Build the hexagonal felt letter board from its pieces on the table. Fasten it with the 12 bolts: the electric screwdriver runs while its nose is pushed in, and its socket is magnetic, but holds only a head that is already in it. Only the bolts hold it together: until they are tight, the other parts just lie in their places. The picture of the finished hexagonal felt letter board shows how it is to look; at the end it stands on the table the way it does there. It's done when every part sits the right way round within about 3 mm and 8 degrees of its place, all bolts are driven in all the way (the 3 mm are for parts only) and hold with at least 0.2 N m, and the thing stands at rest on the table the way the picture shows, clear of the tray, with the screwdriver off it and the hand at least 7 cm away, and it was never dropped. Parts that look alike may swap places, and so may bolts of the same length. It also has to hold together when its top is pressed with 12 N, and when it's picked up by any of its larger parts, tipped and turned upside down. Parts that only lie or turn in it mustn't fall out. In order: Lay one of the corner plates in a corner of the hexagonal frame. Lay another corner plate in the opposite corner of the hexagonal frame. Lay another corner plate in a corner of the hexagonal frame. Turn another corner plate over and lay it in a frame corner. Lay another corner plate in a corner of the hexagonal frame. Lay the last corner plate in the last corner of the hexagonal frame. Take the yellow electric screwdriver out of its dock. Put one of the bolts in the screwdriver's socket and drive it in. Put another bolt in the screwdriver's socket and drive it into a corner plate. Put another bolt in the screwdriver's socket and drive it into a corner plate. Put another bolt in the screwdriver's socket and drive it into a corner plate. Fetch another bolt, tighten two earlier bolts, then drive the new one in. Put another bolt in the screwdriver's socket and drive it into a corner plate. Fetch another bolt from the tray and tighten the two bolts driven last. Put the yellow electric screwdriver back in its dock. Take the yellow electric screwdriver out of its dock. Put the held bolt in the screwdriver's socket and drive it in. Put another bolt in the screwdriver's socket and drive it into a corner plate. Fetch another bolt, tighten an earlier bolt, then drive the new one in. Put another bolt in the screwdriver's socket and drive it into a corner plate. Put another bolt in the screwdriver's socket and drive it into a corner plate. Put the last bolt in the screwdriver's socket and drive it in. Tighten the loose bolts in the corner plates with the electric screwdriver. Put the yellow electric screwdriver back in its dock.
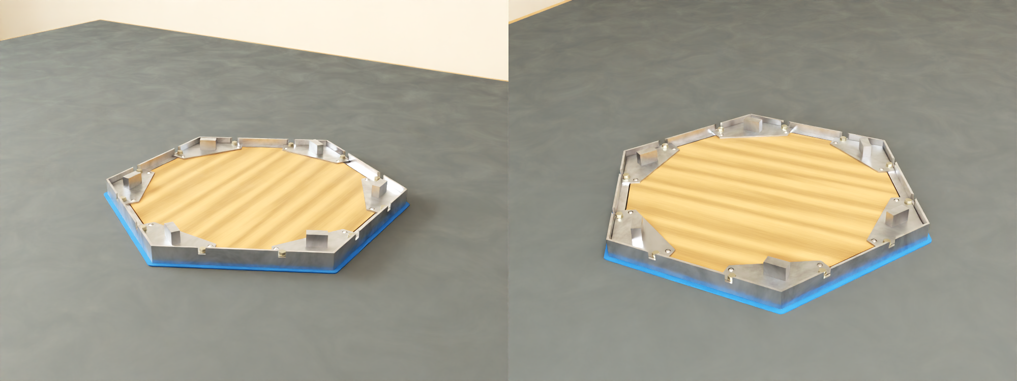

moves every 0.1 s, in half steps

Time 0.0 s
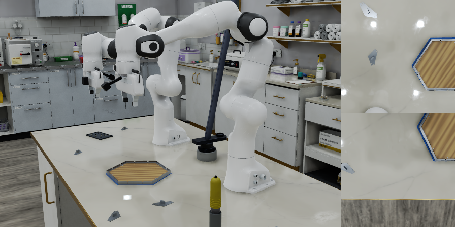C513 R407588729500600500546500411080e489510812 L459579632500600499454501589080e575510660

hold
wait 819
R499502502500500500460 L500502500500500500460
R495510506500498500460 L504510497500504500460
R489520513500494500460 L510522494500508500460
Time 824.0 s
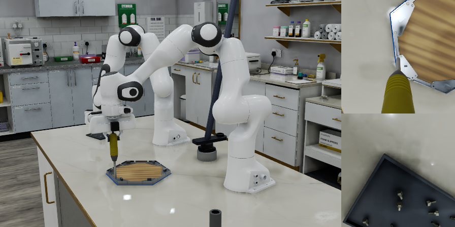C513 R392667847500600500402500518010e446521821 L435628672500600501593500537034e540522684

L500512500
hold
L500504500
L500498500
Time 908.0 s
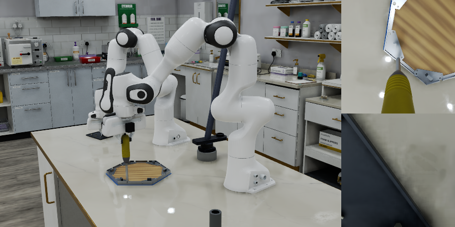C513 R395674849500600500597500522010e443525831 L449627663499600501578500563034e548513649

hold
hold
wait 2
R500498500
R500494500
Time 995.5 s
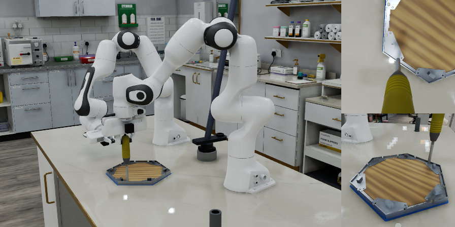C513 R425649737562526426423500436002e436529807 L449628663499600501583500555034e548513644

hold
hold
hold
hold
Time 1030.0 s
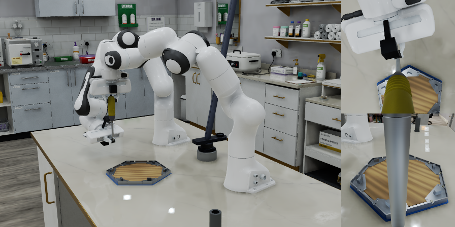C513 R425649737562526426423500436002e436528807 L425599738498600502590501543034e515532657

L501506498
L500504500
L500502500
L500502500
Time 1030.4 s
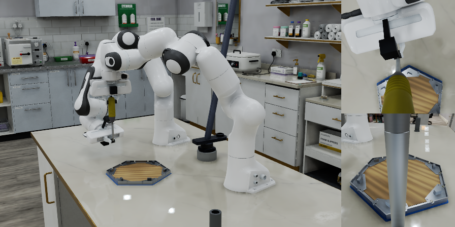C513 R425649737562526426423500436002e436528807 L425600737498600502590501543034e514532656

hold
L500500500
hold
L500500500
hold
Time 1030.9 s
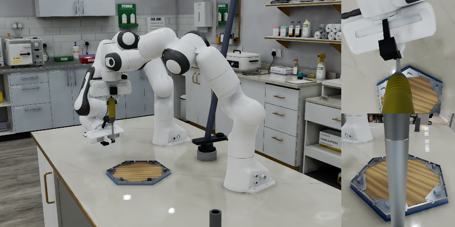C513 R425649737562526426423500436002e436528807 L425601737498600502590501543034e514532656

hold
L500500500
hold
L500500500
L500500500
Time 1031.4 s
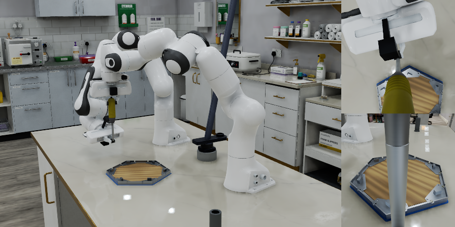C513 R425649737562526426423500436002e436528807 L425601737498600502590501543034e514532656

hold
L500500500
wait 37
R500500500501500498514
R500500500501500498508
hold
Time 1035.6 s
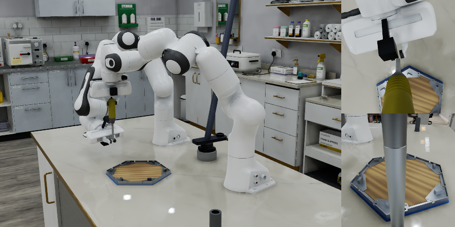C513 R425649737562526426423500436012e436528807 L425602737498600502590501543034e514532656

hold
hold
hold
hold
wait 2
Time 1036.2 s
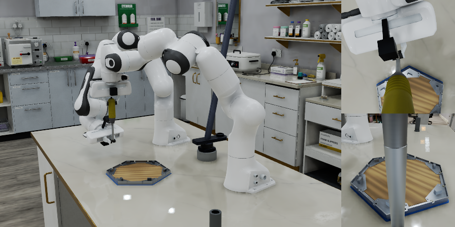C513 R425649737562526426423500436010e436528807 L425602737498600502590501543034e514532656

R496502503 L500494500
R493502510 L501490498
R487504522502502501500 L503488495
R482506536507502504500 L507488486
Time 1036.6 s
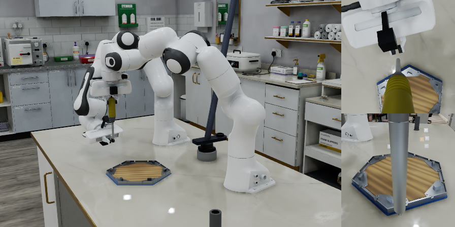C513 R423650739562526426423500436010e436529808 L425600737498600502590501543034e515532656

R477510555516502504500 L516492468e519482476
R473512572524504505500 L524498452
R469512588533506510500 L533508434
R469512594537506512500 L540514424
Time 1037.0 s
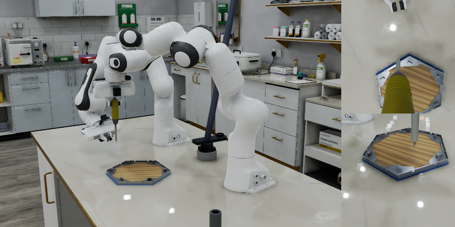C513 R417652757557545431420509440010e441525811 L432601725498600502590501543034e522526650

R468514598538508513500 L544518417
R469514601540510514500 L547520416
R469512601540510513500 L548520414e576462500
R470512595537510512500 L543518419
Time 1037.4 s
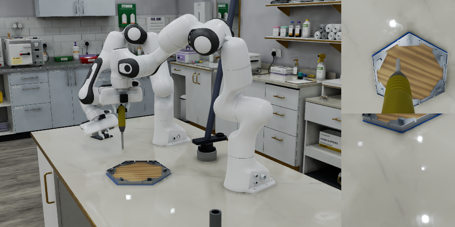C513 R410655779547567443415517451010e449520813 L441605707498600502591501543034e538517647

R475512577530508511500 L536514433e569472537
R481508560524506510500 L531514448499500497500e546484521
R485508553522506509500 L526514453e520496470
R481508564526508511500 L528512445
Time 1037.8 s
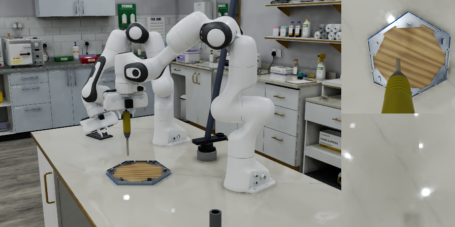C513 R406657791540578452411519458010e452518814 L447608696499600502591500542034e549513648

R475510586530512515500 L537514431
R469512598534514517500 L542518420
R469512603536516518500 L544520417
R468512603535516520500 L545522420
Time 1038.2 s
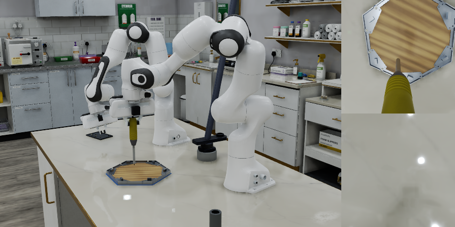C513 R400659811526591468406517472010e454517816 L456613680498600502591501542034e555515629

R467510602535516520500 L541524422
R468512600534516522500 L534524432e538512461
R469516597531516522500 L526522448
R475520586527516518500 L519518467
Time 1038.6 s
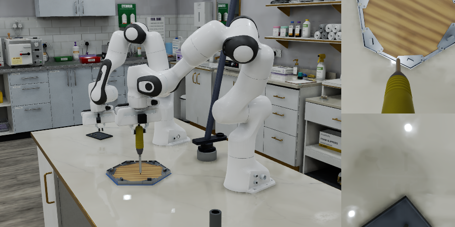C513 R392662835507599491401506489010e452518819 L464618665498600502591500542034e563518619

R480520566521512515500 L511512483
R486520542514508512500 L504508493
R492518521508504506500
R498512508
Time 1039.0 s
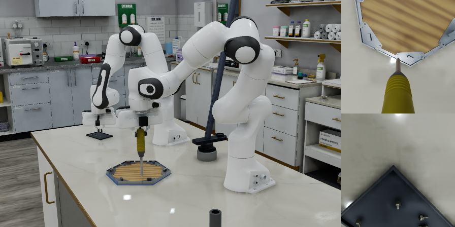C513 R390666843500600499400500494010e447521821 L465620663499600502591500542034e564519618

hold
hold
hold
hold
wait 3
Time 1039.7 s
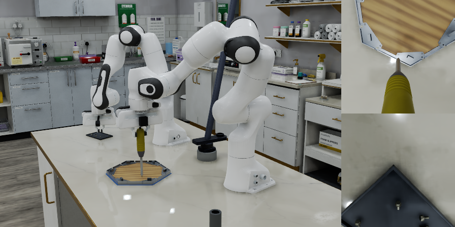C513 R390666843500600500400500494010e446521820 L465620663499600502591500542034e564519618

hold
hold
hold
hold
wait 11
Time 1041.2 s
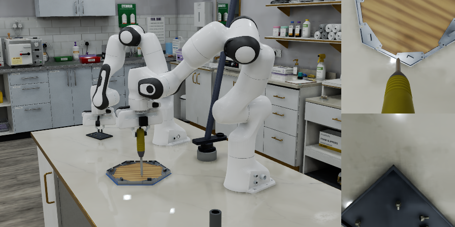C513 R390666843500600500400500494010e446521820 L465620663499600502591500542034e564519618

hold
hold
hold
hold
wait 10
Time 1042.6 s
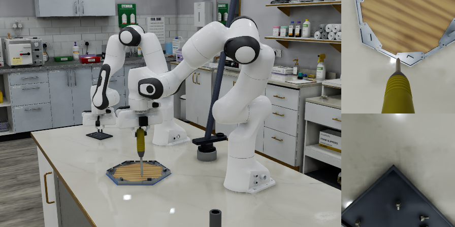C513 R390666843500600500400500494010e446521820 L465620663499600502591500542034e564519618

hold
hold
hold
hold
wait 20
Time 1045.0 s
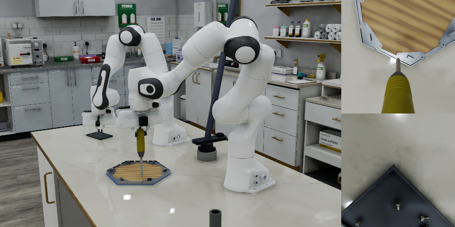C513 R390666843500600500400500494010e446521820 L465620663499600502591500542034e564519618

hold
hold
hold
hold
hold
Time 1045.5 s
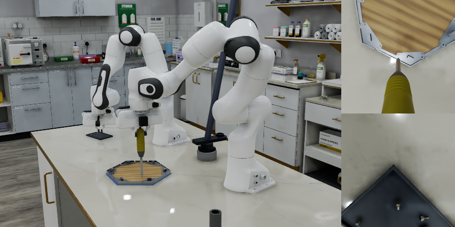C513 R390666843500600500400500494010e446521820 L465620663499600502591500542034e564519618

hold
hold
hold
hold
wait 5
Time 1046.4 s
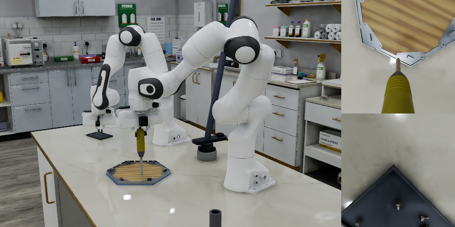C513 R390666843500600500400500494010e446521820 L465620663499600502591500542034e564519618

hold
hold
hold
hold
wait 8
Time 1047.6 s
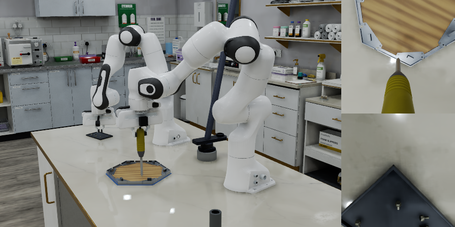C513 R390666843500600500400500494010e446521820 L465620663499600502591500542034e564519618

hold
hold
hold
hold
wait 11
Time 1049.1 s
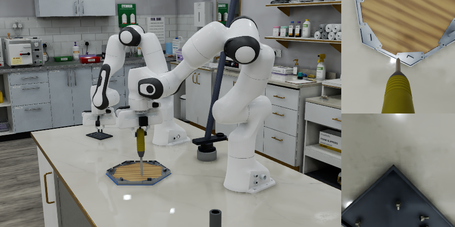C513 R390666843500600500400500494010e446521820 L465620663499600502591500542034e564519618

hold
hold
hold
hold
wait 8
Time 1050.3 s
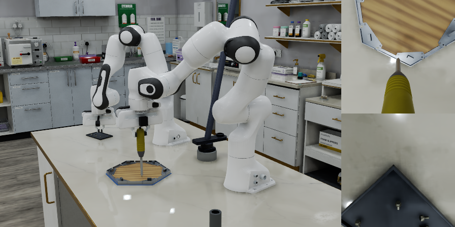C513 R390666843500600500400500494010e446521820 L465620663499600502591500542034e564519618

hold
hold
hold
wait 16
L501498498
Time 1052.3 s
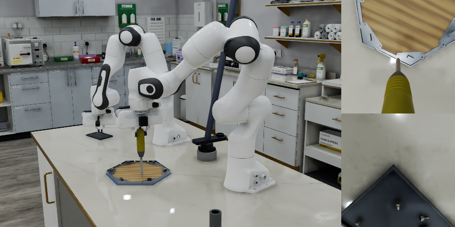C513 R390666843500600500400500494010e446521820 L465620663499600502591500542034e564519618

R500504500e496502507 L503504495
R500508500 L504512493
R500516500 L504516497
R499522497 L502514501
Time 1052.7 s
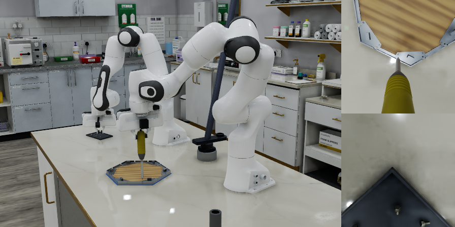C513 R390669843500600500400500494010e444522822 L466623662499600502591500542034e564519618

R501524498 L500512500
R500520500 L498510499
R500514500 L500506500
R502510501
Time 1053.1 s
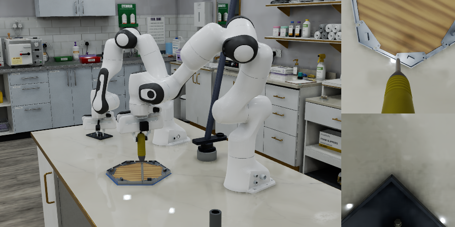C513 R390673843500600500400500494010e440525823 L466625662499600502591500542034e562518619

R500506500 L500500500
R500504500 L500500500
L500500500
R500502500 L500500500
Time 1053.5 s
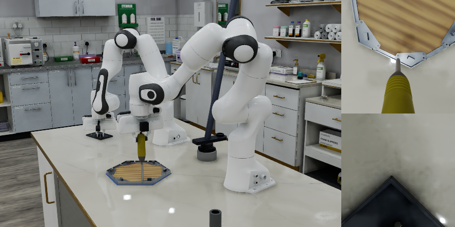C513 R390674843500600500400500494010e440526823 L466626662499600502591500542034e562518619

L500500500
L500502500
hold
L500500500
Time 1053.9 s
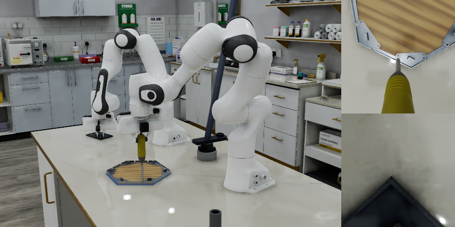C513 R390674843500600500400500494010e439526823 L466626662499600502591500542034e562518620

L500500500
hold
L500500500
hold
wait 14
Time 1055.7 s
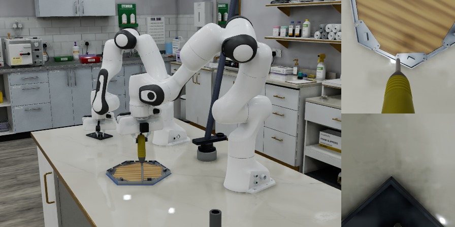C513 R390674843500600500400500494010e439526823 L466627662499600502591500542034e561518620

R500500500500498500491
hold
hold
hold
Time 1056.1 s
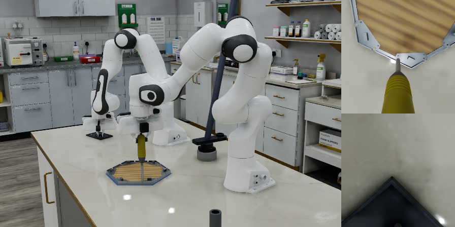C513 R390674843500600500400500493002e439526823 L466627662499600502591500542034e561518620

hold
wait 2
R500496500
R500492500
R500488500
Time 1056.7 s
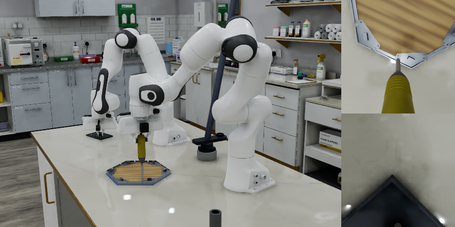C513 R390673843500600500400500493002e440525823 L466627662499600502591500542034e561518620

R500486500
R500488500
R500492500
R500496500
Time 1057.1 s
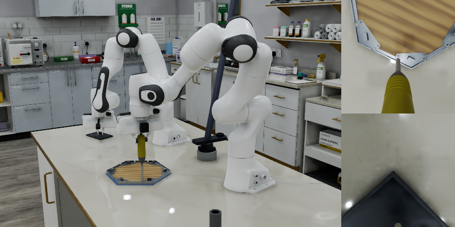C513 R390671843500600500400500493002e442524822 L466627662499600502591500542034e561518620

hold
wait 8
R500496500 L500502500
R501490498 L500506500
R504484488497498496500 L500508500
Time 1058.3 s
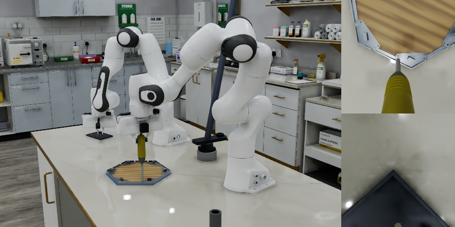C513 R390669843500600500400500493002e443523822 L466627662499600502591500542034e561518620

R508480475492496494500 L500510500
R512476454486492488500 L502508501
R517476435480488486500
R523480418475486483500
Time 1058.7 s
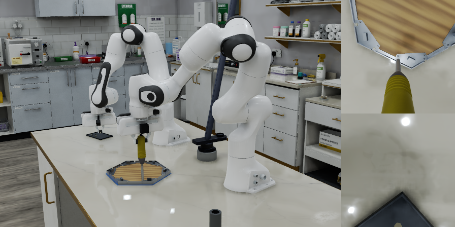C513 R392665835506600492401505489002e449519820 L466628662499600502591500542034e560518621

R529484407471486481500 L501508498
R532486402470484480500
R533484403470484480500
R533484403469484482500
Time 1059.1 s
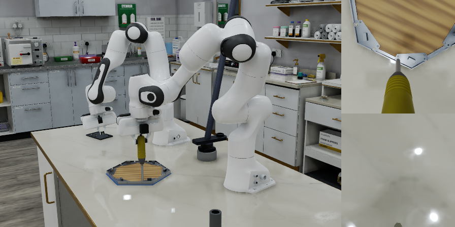C513 R398662816521594475404515475002e453517817 L466628662499600502591500542034e560518620

R531484402466484483500
R532486402466486483500
R533486403466488483500
R533486403465488485500
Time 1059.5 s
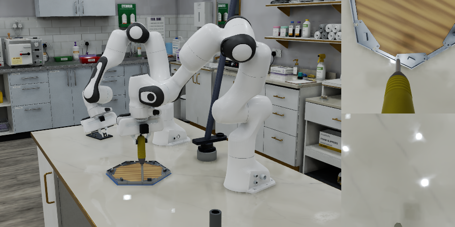C513 R407658792538581455411519459002e453518815 L466628662499600502591500542034e560518620

R531486402464488487500
R532486400464488487500 L502506501
R532484400462490486500 L502508501
R532484400462490487500e470518498
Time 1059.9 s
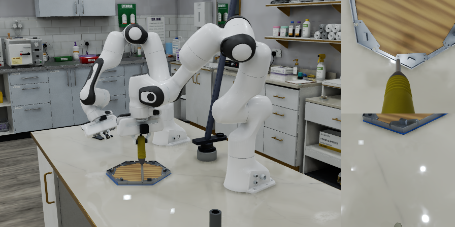C513 R414655770550563441417516447002e448520812 L466628662499600502591500542034e560518621

R533484403463492488500
R533482403463494488500
R532482404463494488500
R530486414465494489500
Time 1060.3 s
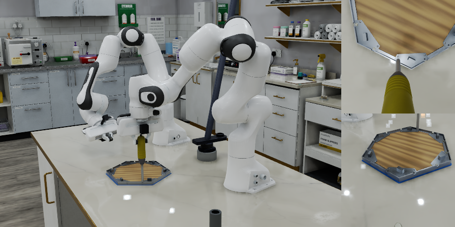C513 R420652752557544431421508439002e441524811 L466628662499600502591500542034e560518621

R523488427471496492500
R515492447479500494500
R510494467487500496500 L500506500
R504498484 L500504500
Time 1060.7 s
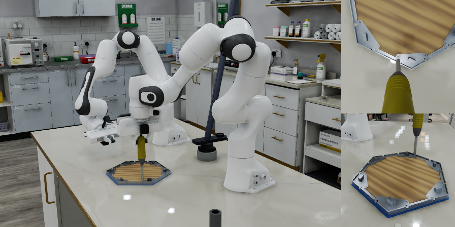C513 R425649738561527426423501436002e436528809 L466628662499600502591500542034e560518621

R501500494 L501500498
L503498499
R500500500 L502498501
hold
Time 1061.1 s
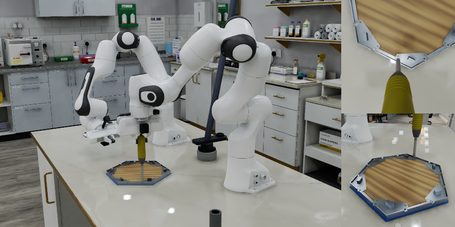C513 R425649737562526426423500436002e435529809 L466627662499600502591500542034e561518620

L500500500
hold
hold
hold
hold
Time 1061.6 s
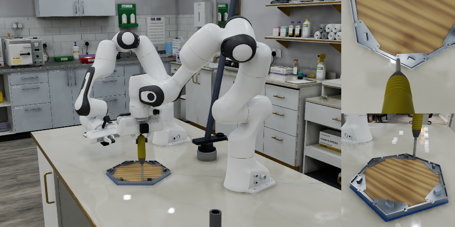C513 R425649737562526426423500436002e435529809 L466627662499600502591500542034e561518620

hold
hold
hold
hold
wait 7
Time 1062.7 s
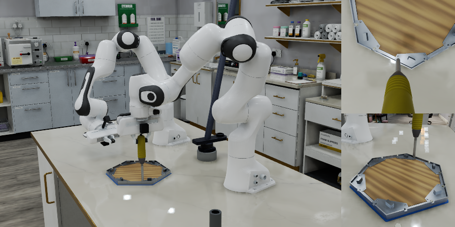C513 R425649737562526426423500436002e435529809 L466627662499600502591500542034e561518620

hold
hold
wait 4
L500502500
L500504500
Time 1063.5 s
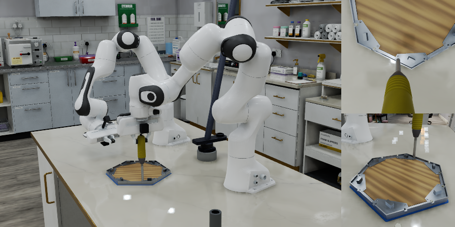C513 R425649737562526426423500436002e435529809 L466627662499600502591500542034e561518620

L500508500
L501512498
L501506498
L502500501
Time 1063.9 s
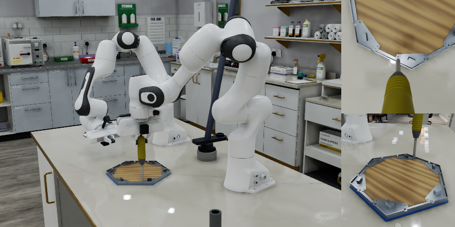C513 R425649737562526426423500436002e435529809 L466628662499600502591500542034e560518620

L502496501
L500496500
hold
hold
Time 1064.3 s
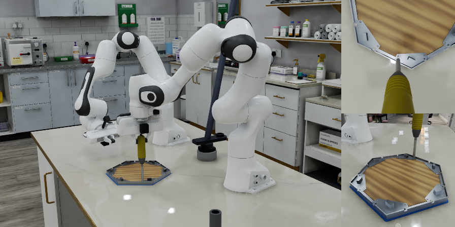C513 R425649737562526426423500436002e435529809 L466628662499600502591500542034e561518620

hold
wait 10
L500500500
L500504500
L500508500
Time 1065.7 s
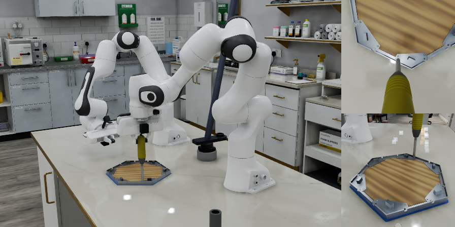C513 R425649737562526426423500436002e435529809 L466628662499600502591500542034e560518620

L500510500e493494514
hold
L502498501
L502494501
